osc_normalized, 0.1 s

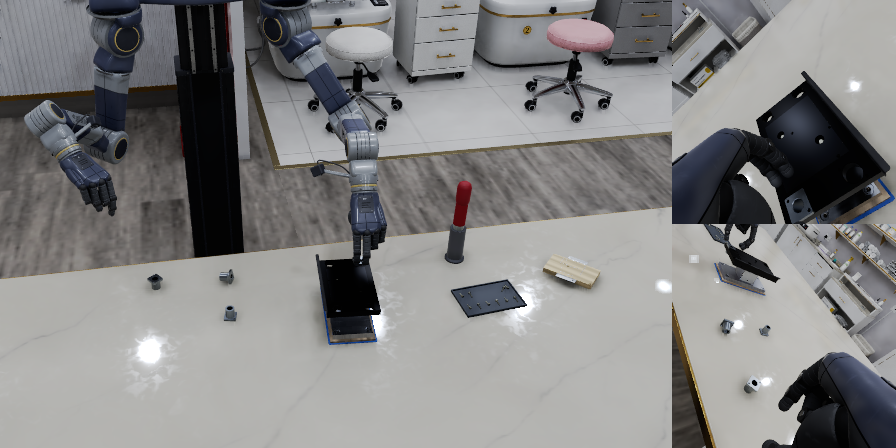R 423 -270 163, 14 11 -98, 75 63 18, 18, tips 15 24 125, 15 70 125, 6 44 74, -10 40 66, -21 39 59. L 628 285 113, -1 0 -100, -100 9 1, 42, tips 15 -19 124, 23 -77 126, 6 -75 126, -10 -40 65, -21 -39 58. Base. Camera 1972 -73 1149, -80 18 -57, 21 98 2

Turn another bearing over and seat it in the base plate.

[0.000, 0.000, 0.000, 0.000, 0.000, 0.000, 0.63, 0.000, 0.000, 0.000, 0.000, 0.000, 0.000, 0.000, 0.000, 0.000, 0.000, 0.000, 0.000, 0.000, 0.000, 0.000, -0.002, 0.001, 0.025, 0.000, 0.000, 0.000, 0.13, 0.000, 0.000, 0.000, 0.000, 0.000, 0.000, 0.000, 0.000, 0.000, 0.000, 0.000, 0.000, 0.000, 0.000, 0.000, 0.000, 0.000, 0.000]
